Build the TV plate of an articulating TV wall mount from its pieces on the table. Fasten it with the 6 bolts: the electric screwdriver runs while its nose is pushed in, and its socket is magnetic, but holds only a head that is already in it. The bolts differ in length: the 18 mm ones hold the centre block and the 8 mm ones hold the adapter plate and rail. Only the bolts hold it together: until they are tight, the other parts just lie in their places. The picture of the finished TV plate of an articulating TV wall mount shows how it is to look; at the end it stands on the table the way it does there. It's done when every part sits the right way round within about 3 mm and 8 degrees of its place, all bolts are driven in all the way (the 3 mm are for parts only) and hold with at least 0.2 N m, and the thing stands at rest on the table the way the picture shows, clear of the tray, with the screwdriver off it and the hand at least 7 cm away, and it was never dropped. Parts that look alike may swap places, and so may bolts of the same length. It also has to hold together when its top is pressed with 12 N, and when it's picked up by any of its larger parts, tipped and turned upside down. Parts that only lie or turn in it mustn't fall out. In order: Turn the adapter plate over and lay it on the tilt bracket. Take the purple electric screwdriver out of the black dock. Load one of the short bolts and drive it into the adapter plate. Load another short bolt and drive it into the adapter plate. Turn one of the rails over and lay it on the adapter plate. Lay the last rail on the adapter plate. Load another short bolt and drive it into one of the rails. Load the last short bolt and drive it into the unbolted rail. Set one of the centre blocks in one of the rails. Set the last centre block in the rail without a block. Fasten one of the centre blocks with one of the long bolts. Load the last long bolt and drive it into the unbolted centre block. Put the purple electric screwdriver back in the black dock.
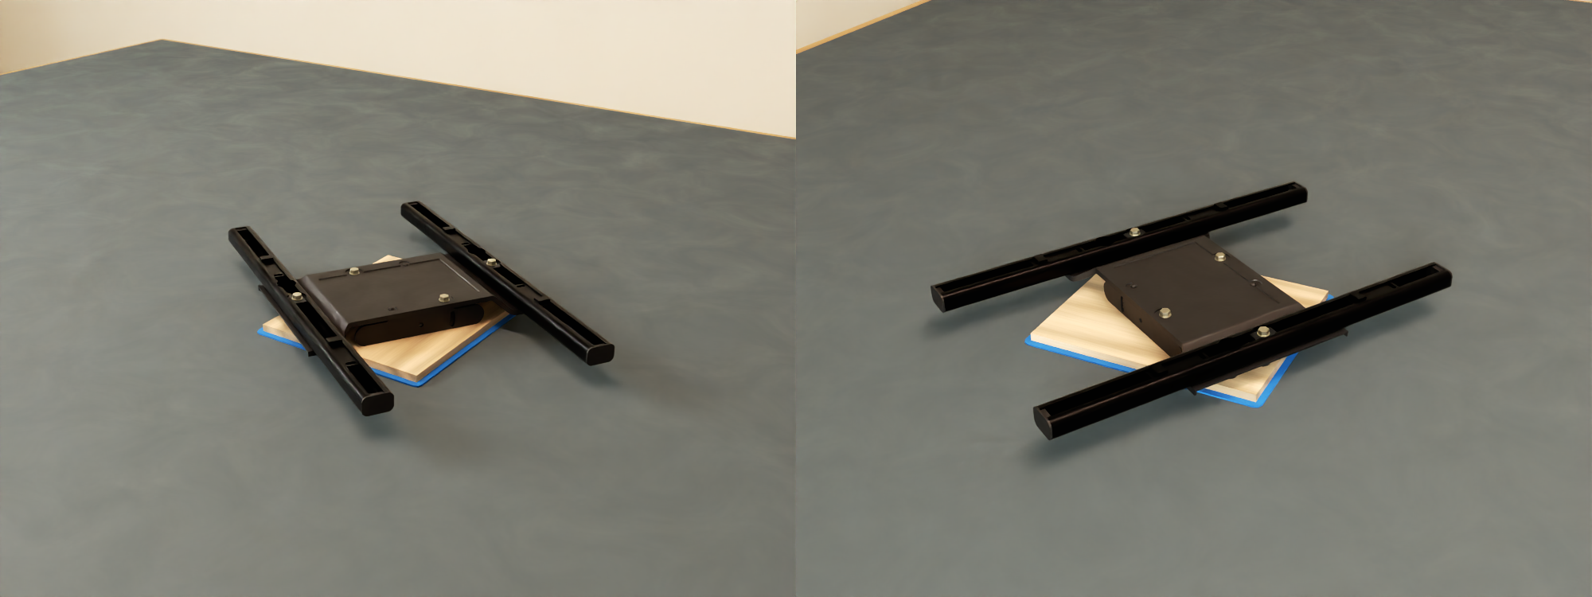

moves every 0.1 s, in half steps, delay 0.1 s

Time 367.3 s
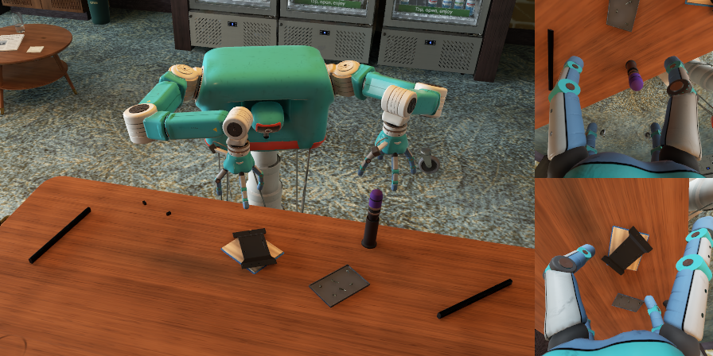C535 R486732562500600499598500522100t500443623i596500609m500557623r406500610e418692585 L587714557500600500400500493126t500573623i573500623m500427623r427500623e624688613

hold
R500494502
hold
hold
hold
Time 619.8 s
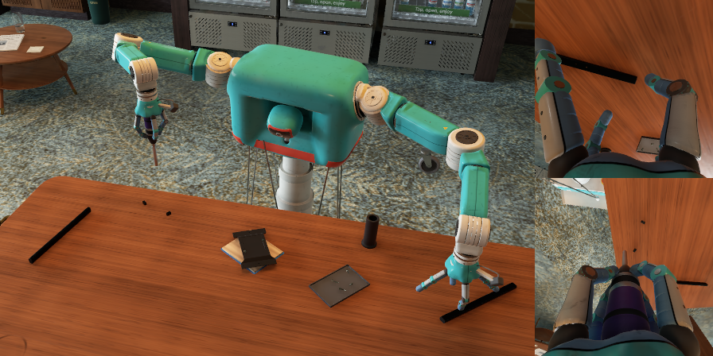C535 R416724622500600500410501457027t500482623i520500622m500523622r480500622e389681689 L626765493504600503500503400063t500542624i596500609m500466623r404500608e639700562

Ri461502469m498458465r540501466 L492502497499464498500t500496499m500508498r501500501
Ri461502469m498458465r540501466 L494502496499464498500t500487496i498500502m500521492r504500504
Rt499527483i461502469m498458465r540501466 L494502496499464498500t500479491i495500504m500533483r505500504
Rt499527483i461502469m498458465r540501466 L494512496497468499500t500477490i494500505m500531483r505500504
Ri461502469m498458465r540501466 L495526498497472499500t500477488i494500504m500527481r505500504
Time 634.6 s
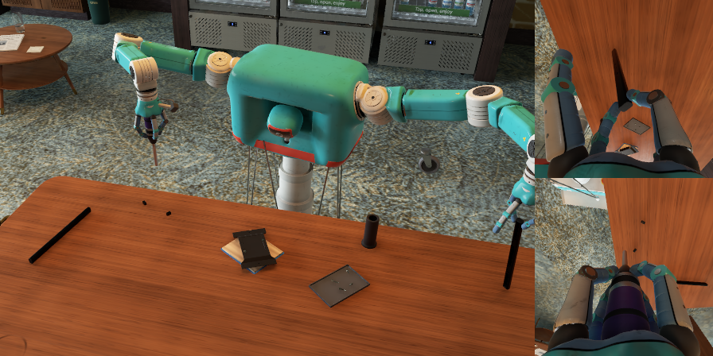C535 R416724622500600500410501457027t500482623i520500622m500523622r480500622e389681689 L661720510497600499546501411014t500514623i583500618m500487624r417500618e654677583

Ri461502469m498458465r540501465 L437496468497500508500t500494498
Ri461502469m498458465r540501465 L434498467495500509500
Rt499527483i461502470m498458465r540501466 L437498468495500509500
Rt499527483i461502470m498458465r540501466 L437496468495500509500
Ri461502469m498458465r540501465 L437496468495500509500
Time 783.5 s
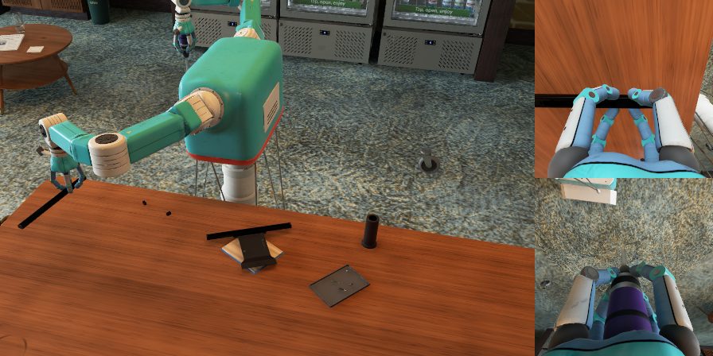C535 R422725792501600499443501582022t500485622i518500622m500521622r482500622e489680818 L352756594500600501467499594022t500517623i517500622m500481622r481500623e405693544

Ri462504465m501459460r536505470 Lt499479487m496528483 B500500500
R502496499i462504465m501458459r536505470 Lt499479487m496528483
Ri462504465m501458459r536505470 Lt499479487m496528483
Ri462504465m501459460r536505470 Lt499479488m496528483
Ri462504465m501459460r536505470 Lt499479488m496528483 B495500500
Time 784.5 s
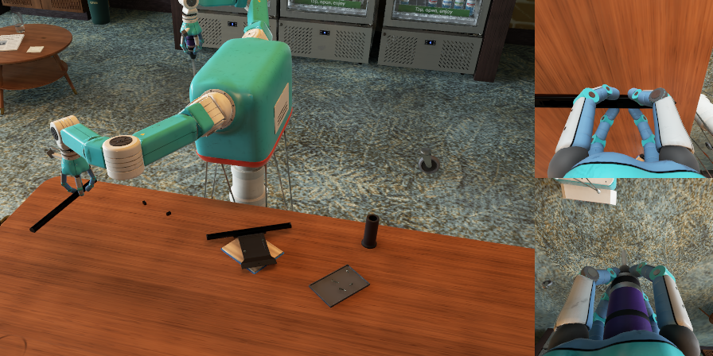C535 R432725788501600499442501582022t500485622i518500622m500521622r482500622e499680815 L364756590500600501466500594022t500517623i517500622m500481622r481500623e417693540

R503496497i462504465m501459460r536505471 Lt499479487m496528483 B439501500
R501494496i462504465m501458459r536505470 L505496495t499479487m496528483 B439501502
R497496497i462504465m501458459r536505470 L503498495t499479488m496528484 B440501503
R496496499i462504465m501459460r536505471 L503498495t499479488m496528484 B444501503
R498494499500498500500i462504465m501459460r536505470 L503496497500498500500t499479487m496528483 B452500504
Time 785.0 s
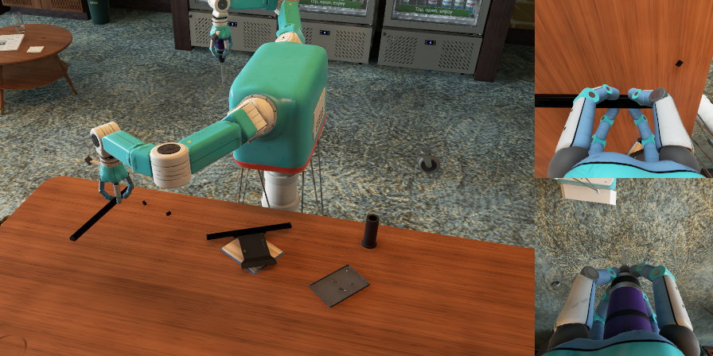C535 R463725779501600499442501582022t500485622i518500622m500521622r482500622e530680806 L396756580500600501466499594022t500517623i517500622m500481622r481500623e448693531

R498494499i462504465m501459460r536505471 L501496498t499479488m496528483 B461500505
Ri462504465m501458459r536505470 Lt499479488m496528483 B473500503
Ri462504465m501458459r536505470 L497498503t499479488m496528483 B486501502
R499496502i462504465m501459460r536505471 L495498505t499479488m496528483
R499498502i462504465m501459460r536505471 Lt499479488m496528483
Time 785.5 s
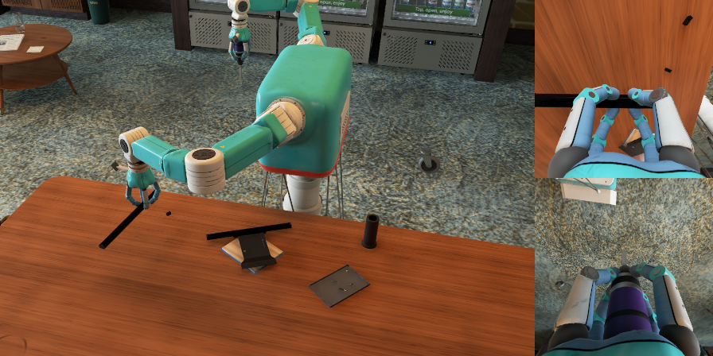C535 R480725773501600499441501581022t500485622i518500622m500521622r482500622e545680802 L414756574500600501465499594022t500517623i517500622m500481623r481500623e467693526

R502496501500502500500i462504465m501459460r536505471 L500496500500502500500t499479488m496528483
Ri462504465m501458459r536505471 Lt499479488m496528483
R504494499i462504465m501458459r536505471 Lt499479488i475501485m496528483
Ri462504465m501459460r536505471 Lt499479488m496528483
R502494500i462504465m501459460r536505471 Lt499479488m495528483
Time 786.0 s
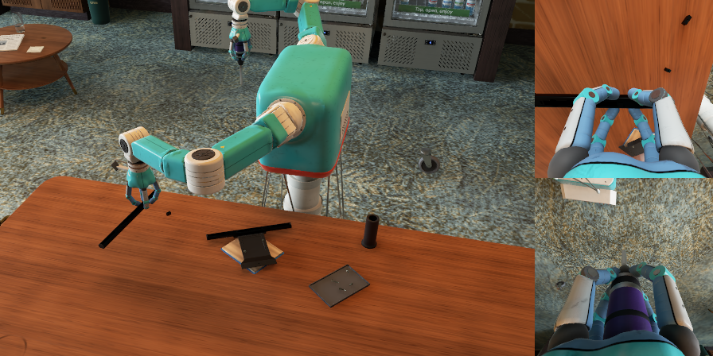C535 R480725774501600499442501581022t500485622i518500622m500521622r482500622e546680801 L414756575500600501465499594022t500517623i517500622m500481623r481500623e467693526

Ri462504465m501459460r536505471 L502496501t499479488m495528483
Ri462504465m501458459r536505471 Lt499479488m495528483
Ri462504465m501458459r536505471 Lt499479488m495528483 B500500500
Ri462504465m501459460r536505471 Lt499479488m495528483
Ri462504465m501459460r536505471 Lt499479488m495528483
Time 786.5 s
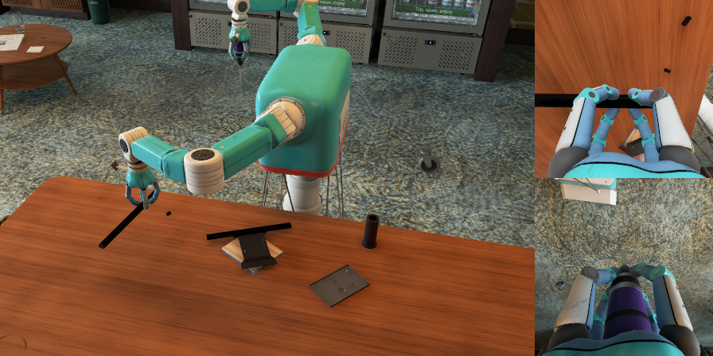C535 R479725774501600499442501581022t500485622i518500622m500521622r482500622e546680802 L414756575500600501465499594022t500517623i517500622m500481623r481500623e467693526

Ri462504465m501459459r536505471 Lt499479488m495528483
Ri462504465m501458459r536505471 Lt499479488m495528483
R500496498i462504465m501459459r536505471 L503498495t499479488m495528483 B500500504
R493496496500498500500i462504465m501459460r536505471 L508496490500498500500t499479488m495528483 B499500510
R485494489500496500500i462504465m501459460r536505471 L514496482500496500500t499479487m495528482 B499500517
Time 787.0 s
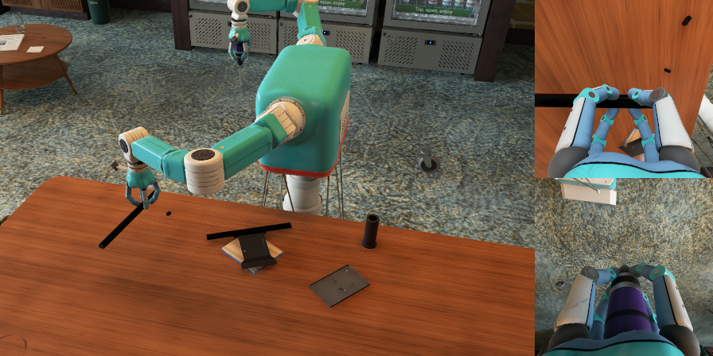C535 R479725773501600499441501581022t500485622i518500622m500521622r482500622e545680802 L414756574500600501465499594022t500517623i517500622m500481623r481500623e468693525

R482494486500494500500i462504465m501458459r536505471 L519496475500494500500t499479487i476501485m495528482 B499501525
R478496484500494500500i462504465m501458459r536505471 L518498471500494500500t499479487i476501485m495528482 B498501531
R478496482500494500500i462504465m501459459r536505471 L517498472500494500500t499479488m495528483 B498502536
R478494481500494502500i462504465m501459460r536505471 L518496475500494500500t499479488m495528483 B498503543
R479494481500494500500i462504465m501459460r536505471 L521496475500494500500t499479488m495528483 B497505549
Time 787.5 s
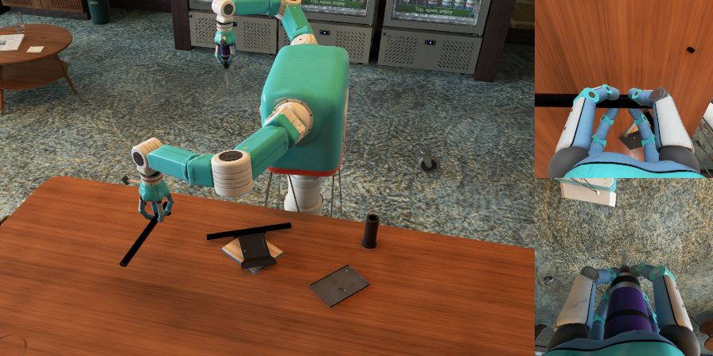C535 R464725764502600499430502572022t500485622i518500622m500521622r482500622e524683802 L428756558500600501452500588022t500517623i517500622m500481623r481500623e487689518

R481494478500494500500i462504465m501458459r536505471 L521496473500494500500t499479488m495528483r530501481 B497506555
R482494475500494500500i462504465m501458459r536505471 L524496472500494500500t499479488m495528483r530501481 B497507561
R481496475500494500500i462504465m501459459r536505471 L523498475500494500500t499479488m495528483r530501481 B496509567
R484496476i462504465m501459460r536505471 L522498478t499479488m495528483r530501481 B496510572
R489494475500496502500i462504465m501459459r536505471 L523496479500496500500t499479488m495528483r530501481 B497512577
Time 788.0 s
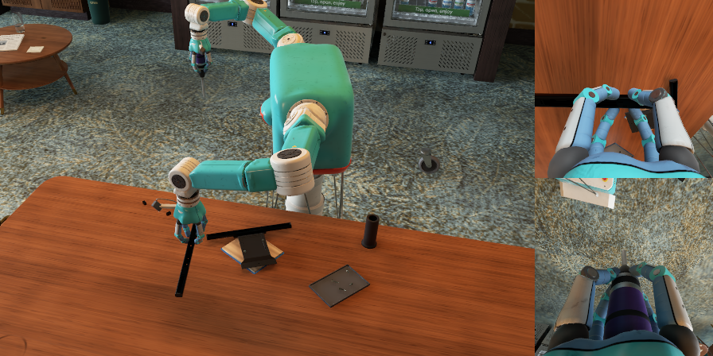C535 R441725742502600499415502552022t500485622i518500622m500521622r482500622e489685794 L457756533500600501431500573022t500517623i517500622m500482623r481500623e524683512

R490494475500494502500i462504465m501458459r536505471 L522496478500494500500t499479488m495528483r530501481 B497514581
R492496474i462504465m501459459r536505471 L523498481t499479488i476501486m495528483r530501481 B498516584
R497496477502496500500i462504465m501459460r536505471 L522496484500498500500t499479488i476501486m495528483r530501481 B499519587
R498496479i462504465m501459460r536505471 L518498486500496500500t499479488i476501486m495528483r530501481 B499521589
R500494483500498500500i462505465m501459460r536505471e493494489 L513498487t499479488i476501486m495528483r530501481 B499522589
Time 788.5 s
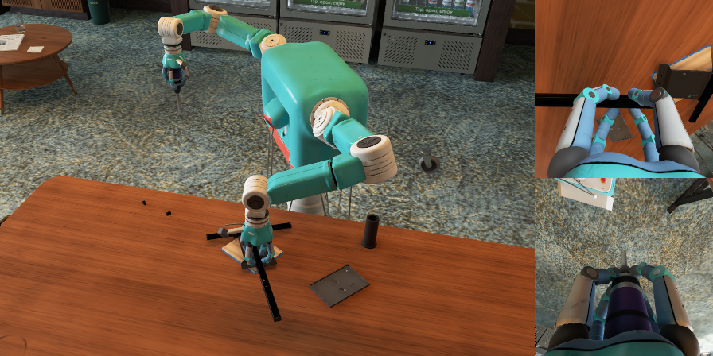C535 R422725707501600500403501522022t500485622i518500622m500521622r482500622e450687771 L503756514500600501412499548022t500517623i517500622m500482623r481500623e572677517

R505494489i462505465m501459459r536505471 L512496492t499479488i476501486m495528483r530501481 B499525590
R507494490i462505465m501459459r536505471 L509496491t499479488i476501486m495528483r530501481 B499528587
R508494495i462505465m501459460r536505471 L499496490t499479488i476501486m495528483r530501481 B499530581
R508496503500502500500t500519489i462505465m501459461r536505471 L494496491500502500500t499479488i476501486m495528483r530501481 B499532580
R508496506500504500500i462505464m501459460r535505471 L492496491t499479488i476501486m495528483r530501481 B499535576
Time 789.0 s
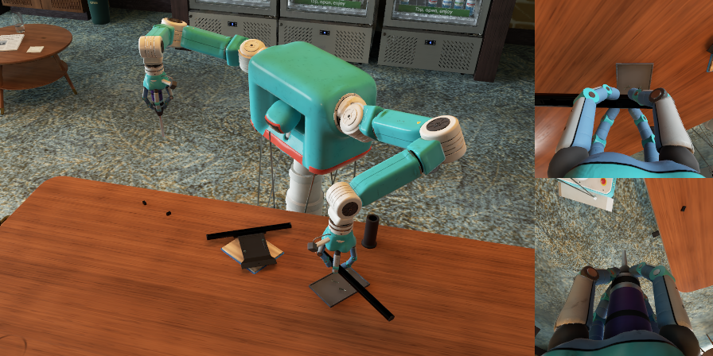C535 R414725664501600501401501488023t500485622i518500622m500521622r482500622e417686735 L555756509499600501401499515022t500517623i517500622m500482623r481500623e616676539

R509496505500504500500i462505465m501459460r535505471 L492498491499504499500t499479488i476501486m495528483r530501481 B498538571
R507494507i462505465m501459460r535505471 L490498490t499479488i476501486m495528483r530501481 B497540568
R507494507500502500500i462505465m501459460r535505471 L495496491500502500500t499479488i476501486m495528483r530501481 B497542570
R510494500i462505465m501459460r535505471 L505496493t499479488i476501486m495528483r530501481 B497545570
R509496496i462505465m501459460r535505471 L507498493500502500500t499479488i476501486m495528483r530501481 B497547563
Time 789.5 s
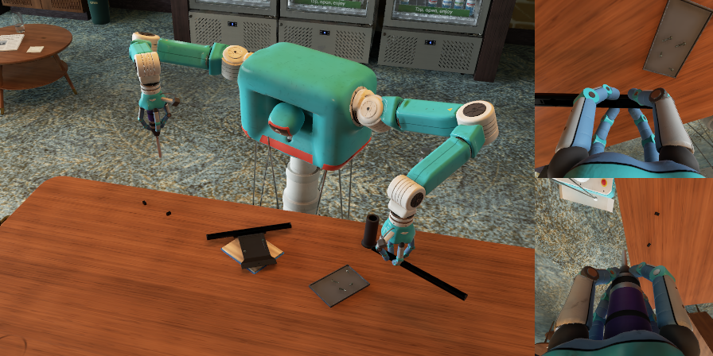C535 R417725631501600501407501463023t500485622i518500622m500521622r482500622e399686699 L594756518499600500401499489022t500517623i517500622m500482623r482500623e645679564

R504496510500504500500i462505464m501459460r535505471 L493498488500504500500t499479488i476501486m495528483r530501481 B497549553
R501496522498506501500i462505464m501459460r535505471 L481496483500506500500t499479488i477501486m495528483r530501481 B496552547
R500494522498506501500i462505464m501459460r535505471 L481496480500506500500t499479488i477501486m495527483r530501481e491514478 B496554542
R499494518500506500500i462505464m501459460r535505471 L484496485499506498500t499479488i477501486m495527483r530501481 B496555542
R504494509i462505464m501459460r535505471 L495498489t499479488i477501486m494527483r530501481 B496557537
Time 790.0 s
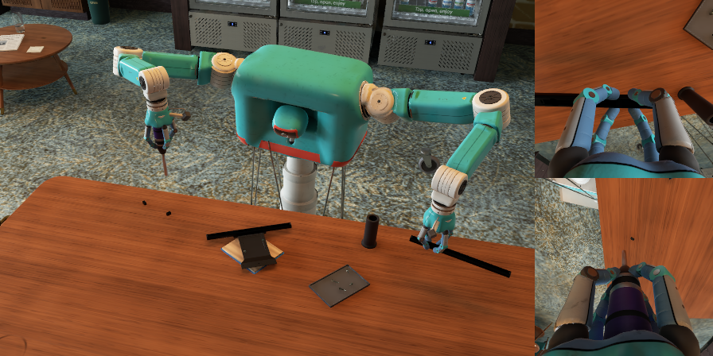C535 R426725607500600501416501446023t500485622i518500622m500521622r482500622e392685669 L621756530499600501404499471022t500517623i517500622m500482622r482500623e661682587

R501496515500504500500i462505464m501459460r535505471 L488500485500504500500t499479488i477501486m494527483r530501481 B496559523
R492494528500508500500i462505464m501459460r535505471 L473496475498508501500t499479488i477501486m494527483r530501481 B496561514
R488494531500508500500i462505464m501459460r535505471 L472494477498508501500t499479488i477501486m494527483r530501481 B495562515
R497494520i462505464m501459460r535505471 L488496489t499479488i477501486m494527483r530501481 B495562513
R501494512500502500500i462505464m501459460r535505471 L494498493500502500500t499479488i477501486m494527483r530501481 B495563511
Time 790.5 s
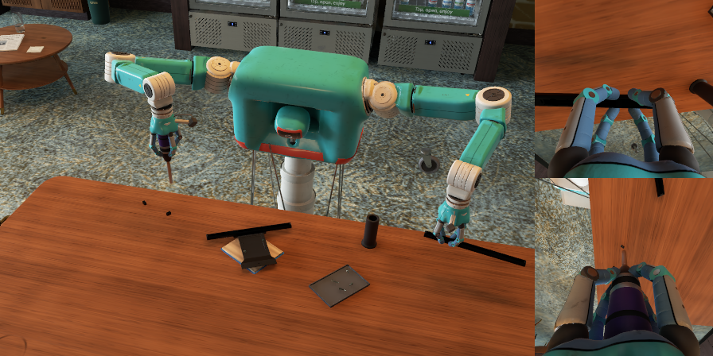C535 R431725599500600502419501441023t500485622i518500622m500521622r482500622e389683657 L630756534499600500406499465022t500517623i517500622m500482622r482500623e666686595

R499496511500502500500i462505464m501459460r535505471 L496496495t499479488i477501486m494527483r530501481
R497496511500504500500i462505464m501459460r535505471 L493496496500502500500t499479487i477501486m494527483r530501481
R498494509i462505464m501459460r535505471 L493496496t499479487i477501486m494527483r530501481
R499494504i462505464m501459460r535505471 L495498497500502500500t499479488i477501486m494527483r530501481
R499494504i462505464m501459460r535505471 L498496499t499479488i477501486m494527483r530501481
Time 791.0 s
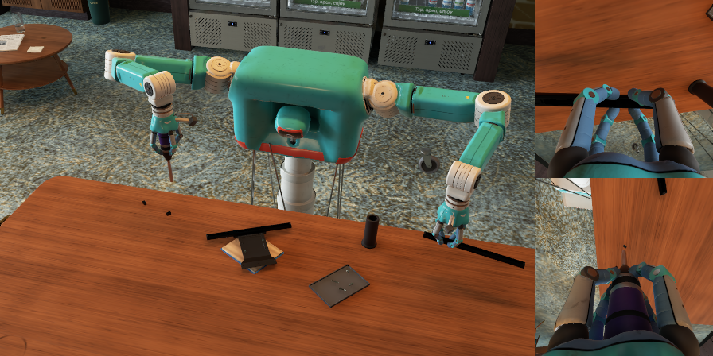C535 R431725600501600502418501442023t500485622i518500622m500521622r482500622e389683658 L629756533499600500406499465021t500517623i517500622m500482622r482500623e666688595

Ri462505464m501459460r535505471 Lt499479488i477501486m494527483r530501481
R500494506i462505464m501459460r535505471 L498496501t499479488i477501487m494527483r530501481
R500496506500502500500i462505464m501459460r535505471 L495498497500502500500t499479488i477501487m494527483r530501481
R498496507i462505464m501459460r535505471 L495498495t499479488i477501487m494527483r530501481
Ri462505464m501459460r535505471 L497498497t499479487i477501486m494527483r530501481
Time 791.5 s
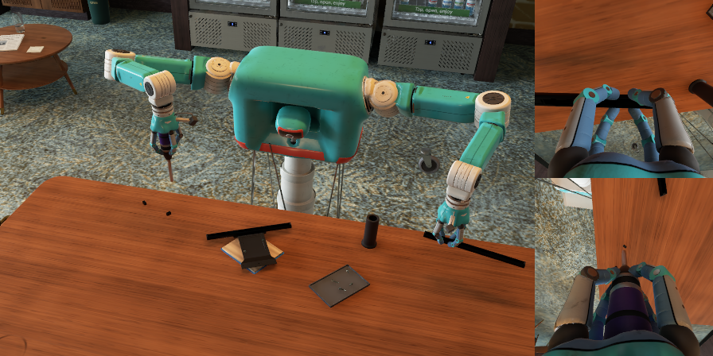C535 R431725600501600502419501442023t500485622i518500622m500521622r482500622e389682658 L629756533499600500406499466021t500517623i517500622m500482622r482500623e666689595

R502494499i462505464m501459460r535505471 L501496502t499479487i477501486m494527483r530501481 B500500500
Ri462505464m501459460r535505471 Lt499479488i477501486m494527483r530501481
Ri462505464m501459460r535505471 Lt499479488i477501486m494527483r530501481
R504494499i462505464m501459460r535505471 L508498508t499479488i477501487m494527483r530501481
Ri462505464m501459460r535505471 L506496509t499479488i477501487m494527483r530501481
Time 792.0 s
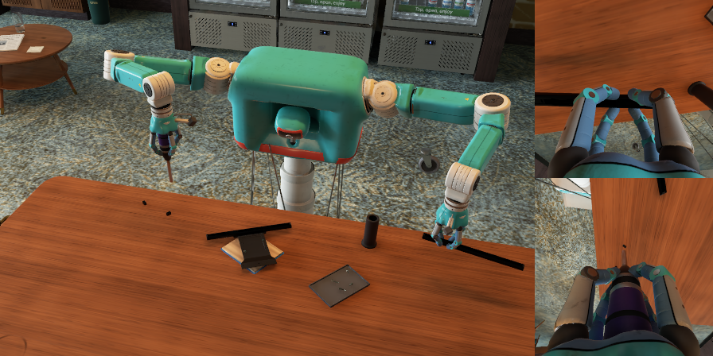C535 R430725599501600502418502442023t500485622i518500622m500521622r482500622e388683658 L629756532499600500406500466021t500517623i517500622m500482622r482500623e665689594

R499496504i462505464m501459460r535506471 L501496502t499479488i477501487m494527483r530501481
R497498503i462505464m501459460r535506471 L495498495t499479487i477501486m494527483r530501481
Ri462505464m501459460r535506471 Lt499479487i477501486m494527483r530501481
Ri462505464m501459460r535506471 Lt499479488i477501487m494527483r530501481
Ri462505464m501459460r535506471 Lt499479488i477501487m494527483r530501481
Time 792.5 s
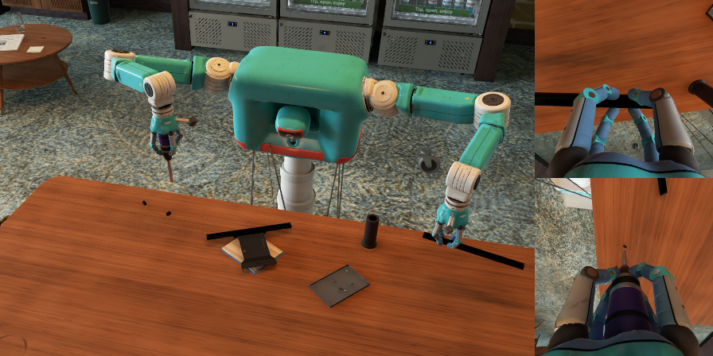C535 R431725600501600502418502442023t500485622i518500622m500521622r482500622e389683658 L629756533499600500406499466021t500517623i517500622m500482622r482500623e666689595

R500494502i462505464m501459460r535506471 Lt499479488i477501487m494527483r530501481
Ri462505464m501459460r535506471 Lt499479488i477501487m494527483r530501481
Ri462505464m501459460r535506471 Lt499479488i477501487m494527483r530501481
Ri462505464m501459460r535506471 Lt499479488i477501487m494527483r530501481
Ri462505464m501459460r535506471 Lt499479487i477501486m494527483r530501481
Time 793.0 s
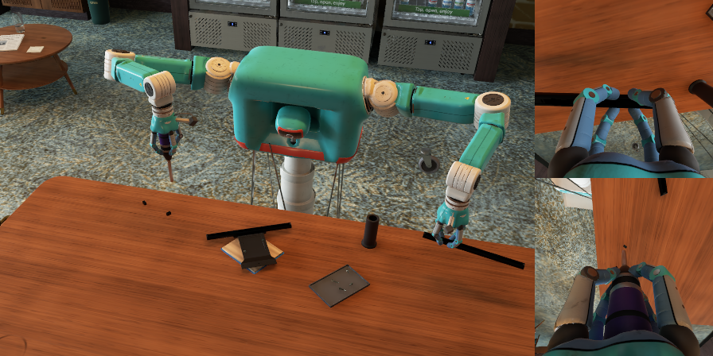C535 R431725600501600502418502442023t500485622i518500622m500521622r482500622e389683658 L629756533499600500406499466021t500517623i517500622m500482622r482500623e666689595

Ri462505465m501459461r535506472 Lt499479487i477501486m494527483r530501481
Ri462505465m501459461r535506472 Lt499479488i477501487m494527483r529501481
Ri462505465m501459460r535506472 Lt499479488i477502487m494527483r530501481
Ri462505465m501459460r535506472 Lt499479488i477502487m494527483r530501481
Ri462505465m501459460r535506472 Lt499479488i477502487m494527483r530501481
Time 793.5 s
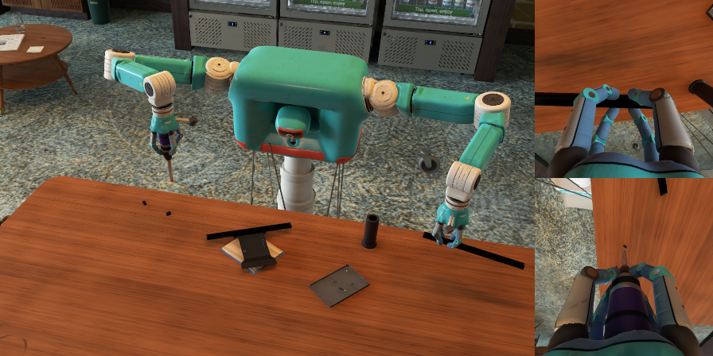C535 R431725600501600502418502442023t500485622i518500622m500521622r482500622e389683658 L629756533499600500406499466021t500517623i517500622m500482622r482500623e666689595

Ri462505464m501459460r535506471 Lt499479488i477502487m494527483r529501481
Ri462505465m501459461r535506472 Lt499479488i477502487m494527483r529501481
Ri462505465m501459461r535506472 Lt499479488i477502487m494527483r529501481
Ri462505465m501459460r535506472 Lt499479488i477502487m494527483r529502481
Ri462505465m501459460r535506472 Lt499479488i477502487m494527483r529502481
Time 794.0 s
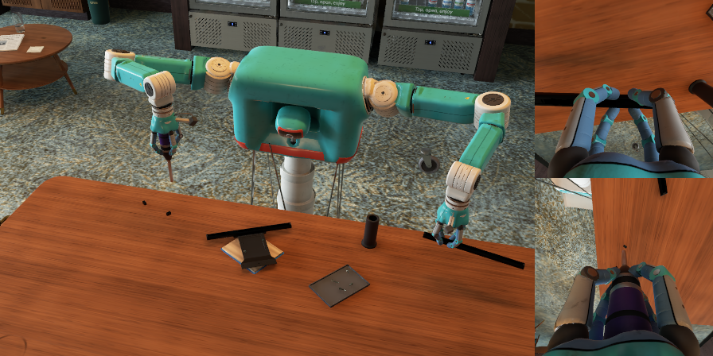C535 R431725600501600502418502442023t500485622i518500622m500521622r482500622e389683658 L629756533499600500406499466021t500517623i517500622m500482622r482500623e666689595

Ri462505465m501459460r535506472 Lt499479487i477502486m494527483r529502481
Ri462505465m501459461r535506472 Lt499479487i477502486m494527483r529502481
Ri462505465m501459461r535506472 Lt499479488i477502487m494527483r529502481
Ri462505465m501459460r535506472 Lt499479488i477502487m494527483r529502481
Ri462505465m501459460r535506472 Lt499479488i477502487m494527483r529502481
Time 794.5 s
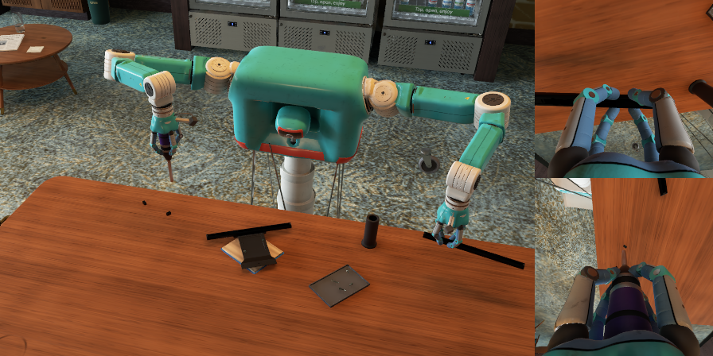C535 R431725600501600502418502442023t500485622i518500622m500521622r482500622e389683658 L629756533499600500406499466021t500517623i517500622m500482622r482500623e666689595

Ri462505465m501459460r535506472 Lt499479488i477502487m494527483r529502481
Ri462505465m501459461r535506472 Lt499479488i477502487m494527483r529502481
Ri462505465m501459461r535506472 Lt499479488i477502487m494527483r529502481
Ri462505465m501459460r535506472 Lt499479488i477502487m494527483r529502481
Ri462505465m501459460r535506472 Lt499479488i477502487m494527483r529502481
Ri462505464m501459460r535506472 Lt499479488i477502487m494527483r529502481
Ri462505464m501459460r535506472 Lt499479487i477502486m494527483r529502481
Ri462505464m501459460r535506472 Lt499479487i477502486m494527483r529502481
Ri462505464m501459460r535506472 Lt499479488i477502487m494527483r529502481
Ri462505464m501459460r535506472 Lt499479488i477502487m494527483r529502481
Ri462505464m501459460r535506472 Lt499479488i477502487m494527483r529502481
Ri462505464m501459460r535506472 Lt499479488i477502487m493527483r529502481
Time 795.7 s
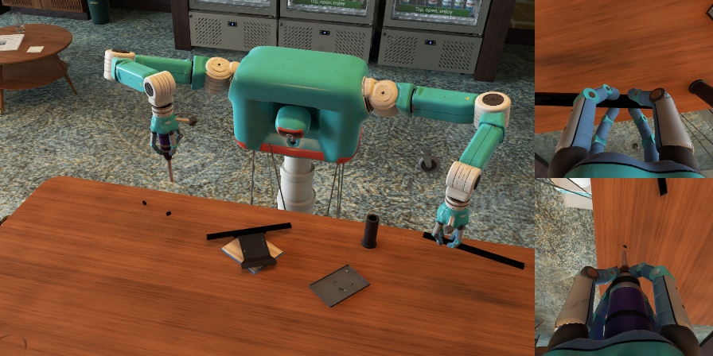C535 R431725600501600502418502442023t500485622i518500622m500521622r482500622e389683658 L629756533499600500406499466021t500517623i517500622m500482622r482500623e666689595

Ri462505464m501459460r535506472 Lt499479488i478502487m493527483r529502481
Ri462505464m501459460r535506472 Lt499479488i478502487m493527483r529502481
Ri462505464m501459460r535506472 Lt499479488i478502487m493527483r529502481
Ri462505464m501459460r535506472 Lt499479488i478502487m493527483r529502481
Ri462505464m501459460r535506472 Lt499479488i478502487m493527483r529502481
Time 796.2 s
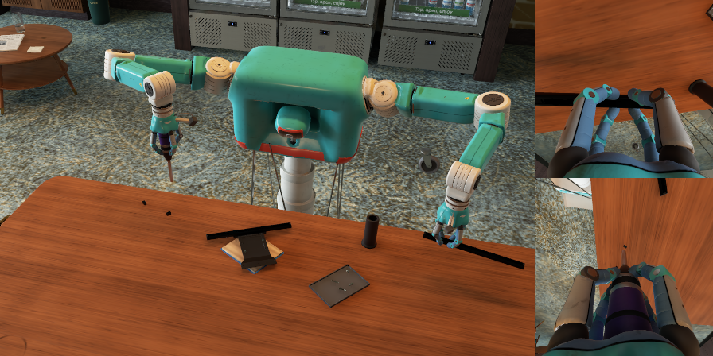C535 R431725600501600502418502442023t500485622i518500622m500521622r482500622e389683658 L629756533499600500406499466021t500517623i517500622m500482622r482500623e666689595

Ri462505464m501459460r535506472 Lt499479488i478502487m493527483r529502481
Ri462505464m501459460r535506472 Lt499479488i478502487m493527483r529502481
Ri462505464m501459460r535506472 Lt499479487i478502486m493527483r529502481
Ri462505464m501459460r535506472 Lt499479487i478502486m493527483r529502481
Ri462505464m501459460r535506472 Lt499479488i478502487m493527483r529502481
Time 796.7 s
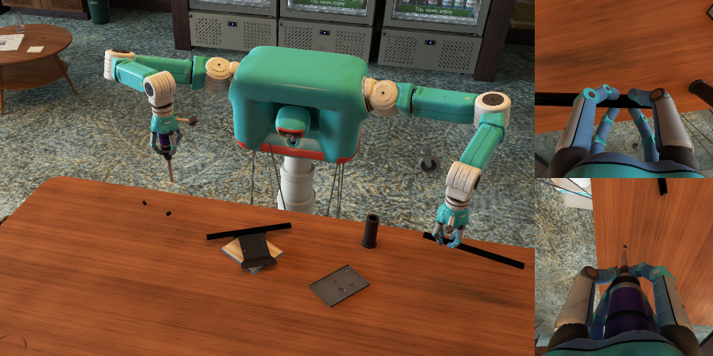C535 R431725600501600502418502442023t500485622i518500622m500521622r482500622e389683658 L629756533499600500406499466021t500517623i517500622m500482622r482500623e666689595

Ri462505464m501459460r535506472 Lt499479488i478502487m493527483r529502481
Ri462505464m501459460r535506472 Lt498479488i478502487m493527483r529502481
Ri462505464m501459460r535506472 Lt498479488i478502487m493527483r529502481
Ri462505464m501459460r535506472 Lt498479488i478502487m493527483r529502481
Ri462505464m501459460r535506472 Lt498479487i478502487m493527483r529502481
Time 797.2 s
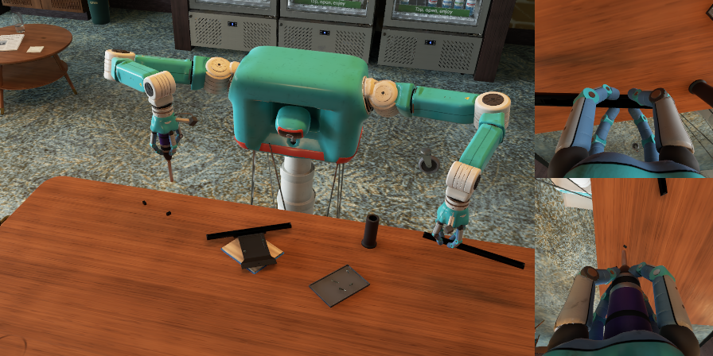C535 R431725600501600502418502442023t500485622i518500622m500521622r482500622e389683658 L629756533499600500406499466021t500517623i517500622m500482622r482500623e666689595

Ri462505464m501459460r535506472 Lt498479487i478502487m493527483r529502481
Ri462505464m501459460r535506472 Lt498479487i478502487m493527483r529502481
Ri462505464m501459460r535506472 Lt498479488i478502487m493527483r529502481
Ri462505464m501459460r535506472 Lt498479488i478502487m493527483r529502481
Ri462505464m501459460r535506472 Lt498479488i478502487m493527483r529502481
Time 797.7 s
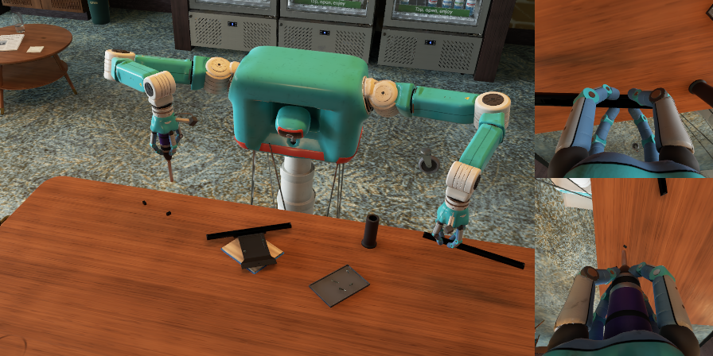C535 R431725600501600502418502442023t500485622i518500622m500521622r482500622e389683658 L629756533499600500406499466021t500517623i517500622m500482622r482500623e666689595

Ri462505464m501459460r535506472 Lt498479487i478502487m493527483r529502481
Ri462505464m501459460r535506472 L494496501500504500500t498479487i478502487m493527483r529502481
Ri462505464m501459460r535506472 L478494504500514500500t498479487i478502487m493527483r529502481
Ri462505464m501459460r535506472 L462494506500522498500t498479487i478502487m493527483r529502481
Ri462505464m501459460r535506472 L448494507500530498500t498479488i478502487m493527483r529502481
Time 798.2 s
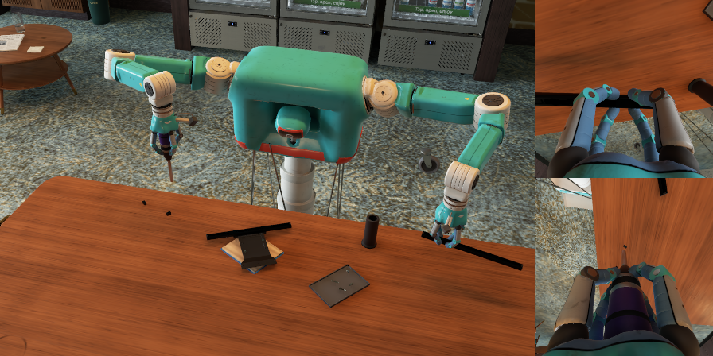C535 R431725600501600502418502442023t500485622i518500622m500521622r482500622e389683658 L627756533499600500404499470021t500517623i517500622m500482622r482500623e665690594

Ri462505464m501459460r535506472 L440494507500536500500t498479488i478502487m493527483r529502481
Ri462505464m501459460r535506472 L437496506500536500500t498479488i478502487m493527483r529502481
Ri462505464m501459460r535506472 L437496506500536500500t498479487i478502487m493527483r529502481
Ri462505464m501459460r535506472 L436496508500536500500t498479487i478502487m493527483r529502481
Ri462505464m501459460r535506472 L437498510500536500500t498479487i478502487m493527483r529502481
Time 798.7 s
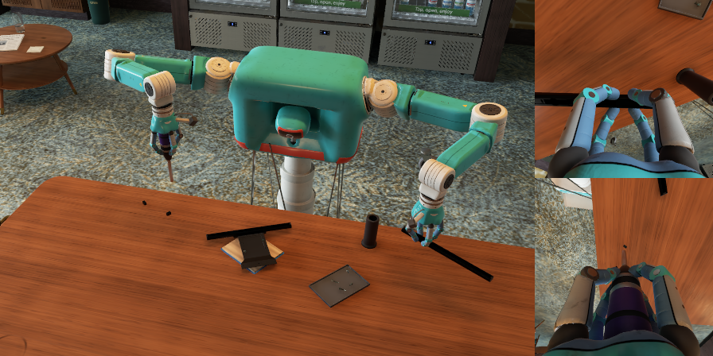C535 R431725600501600502418502442023t500485622i518500622m500521622r482500622e389683658 L611756535500600500400500502021t500517623i517500622m500482622r482500623e661694587

Ri462505464m501459460r535506472 L437498510500536500500t498479487i478502487m493527483r529502481
Ri462505464m501459460r535506472 L438496508498536501500t498479488i478502487m493527483r529502481
Ri462505464m501459460r535506472 L440496507501536502500t498479488i478502487m493527483r529502481
Ri462505464m501459460r535506472 L438496508500536500500t498479487i478502487m493527483r529502481
Ri462505464m501459460r535506472 L438496508500536500500t498479487i478502487m493527483r529502481
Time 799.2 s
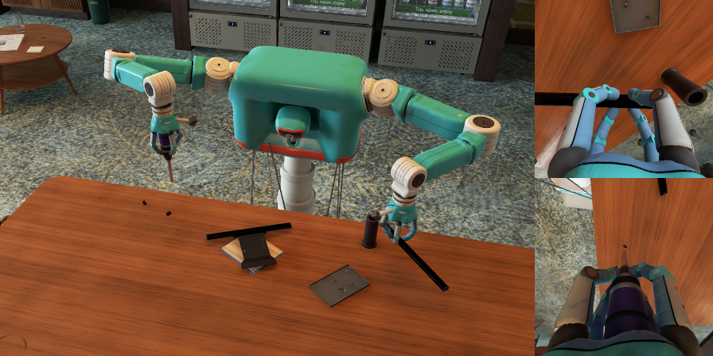C535 R431725600501600502418502442023t500485622i518500622m500521622r482500622e389683658 L594756537500600500407500536021t500517623i517500622m500482622r482500623e653700578

Ri462505464m501459460r535506472 L438494508500536500500t498479487i478502487m493527483r529502481
Ri462505464m501459460r535506472 L437496506500536500500t498479488i478503488m493527484r529502482
Ri462505464m501459460r535506472 L437496506498536501500t498479488i478503488m493527484r529502482
Ri462505464m501459460r535506472 L438498508500536500500t498479487i478503487m493527483r529502481
Ri462505464m501459460r535506472 L438496508500536500500t498479488i478503487m493526483r529502481
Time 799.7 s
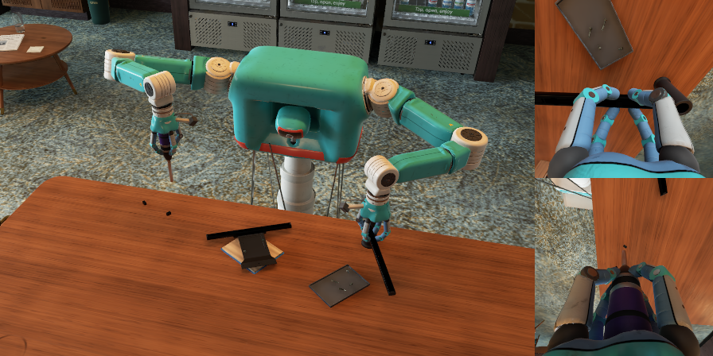C535 R431725600501600502418502442023t500485622i518500622m500521622r482500622e389683658 L577756538500600500424500565021t500517623i517500622m500482622r482500623e642704569

Ri462505464m501459460r535506472 L438496508499536502500t498479488i478503487m493526483r529502481
Ri462505464m501459460r535506472 L438496510499536502500t498479487i478503487m493526483r529502481
Ri462505464m501459460r535506472 L440496509500536500500t498479488i478503488m493526484r529502482
Ri462505464m501459460r535506472 L440496507500536500500t498479488i478503488m493526484r529502482
Ri462505464m501459460r535506472 L438494508500536500500t498479488i478503488m493526484r529502482
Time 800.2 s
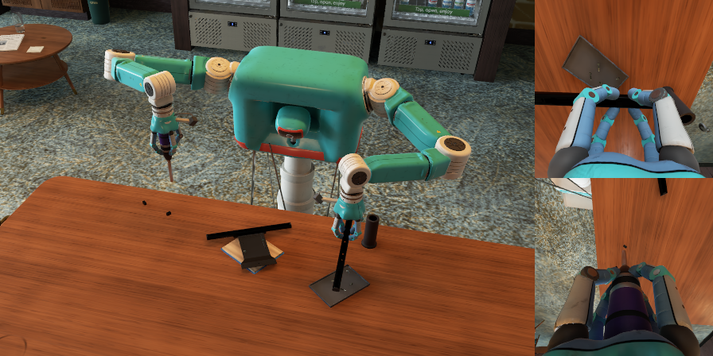C535 R431725600501600502418502442023t500485622i518500622m500521622r482500622e389683658 L560756540500600500451500587021t500517623i518500622m500482622r482500623e628707562

Ri462505464m501459460r535506472 L438494508500536500500t498479488i478503488m493526484r529502482
Ri462505464m501459460r535506472 L436494508498536501500t498479488i478503487m493526484r529503482
Ri462505464m501459460r535506472 L438496510498536501500t498479488i478503487m493526484r529503482
Ri462505464m501459460r535506472 L440496509500536500500t498479488i478503487m493526484r529503482
Ri462505464m501459460r535506472 L438496508500536500500t498479488i478503487m493526484r529503482
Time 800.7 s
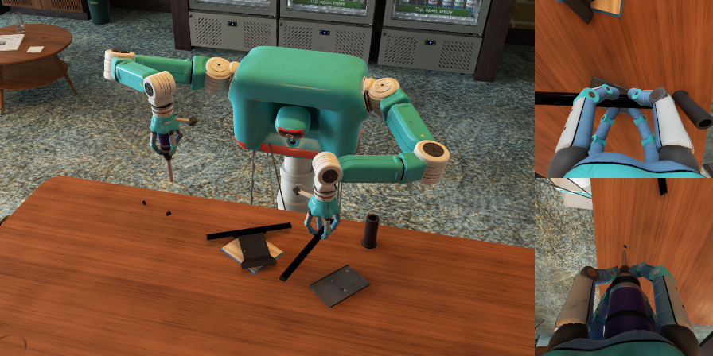C535 R431725600501600502418502442023t500485622i518500622m500521622r482500622e389683658 L542756542500600500484500599021t500517623i518500622m500482622r482500623e613707557

Ri462505464m501459460r535506472 L438496508501536502500t498479488i478503487m493526484r529503482
Ri462505464m501459460r535506472 L438496508499536502500t498479488i478503487m493526484r529503482
Ri462505464m501459460r535506472 L438498508498536501500t498479488i478503487m493526484r529503482
Ri462505464m501459460r535506472 L442500507500536500500t498479488i478503487m493526484r529503482
Ri462505464m501459460r535506472 L452510506500536500500t498479488i478503487m493526484r529503482
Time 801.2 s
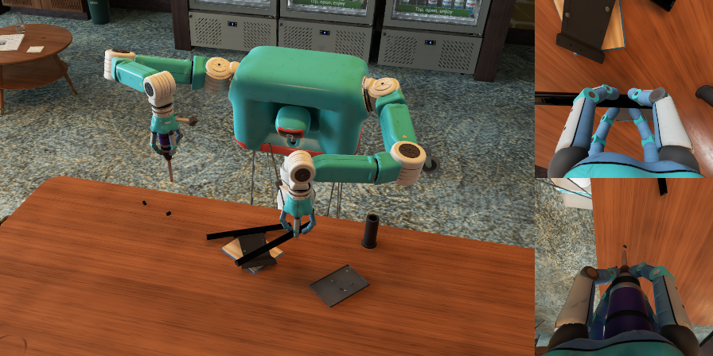C535 R431725600501600502418502442023t500485622i518500622m500521622r482500622e389683658 L525756544500600500518500598021t500517623i518500622m500482622r482500623e596707556

Ri462505464m501459460r535506472 L467526507498534501500t498479488i478503487m493526484r529503482
Ri462505464m501459460r535506472 L483544505498534501500t498479488i478503487m493526484r529503482
Ri462505464m501459460r535506472 L495556503501532502500t498479488i478503487m493526484r529503482
Ri462505464m501459460r535506472 L501562502501522502500t498479488i478503487m493526484r529503482
Ri462505464m501459460r535506472 L502562501498512501500t498479488i478503487m493526484r529503482
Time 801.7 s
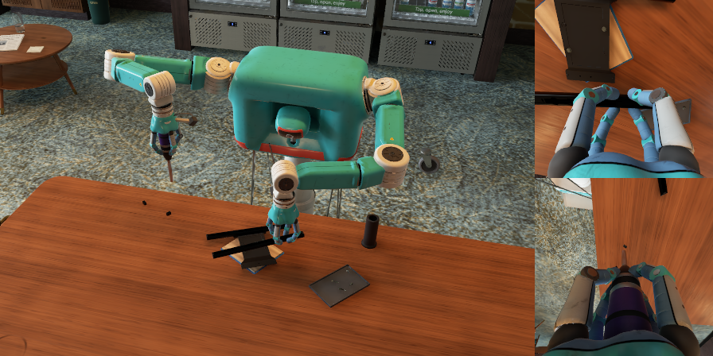C535 R431725600501600502418502442023t500485622i518500622m500521622r482500622e389683658 L517766545500600500549500587021t500517623i518500622m500482622r482500623e588711557

Ri462505464m501459460r535506472 L501552502t498479488i478503487m493526484r529503482
Ri462505464m501459460r535506472 L501536502t498479488i478503487m493526484r529503482
Ri462505464m501459460r535506472 L502516501500500500500t498479488i478503487m493526484r529503482
Ri462505464m501459460r535506472 Lt498479488i478503487m492526484r529503482
Ri462505464m501459460r535506472 Lt498479488i478503487m492526484r529503482
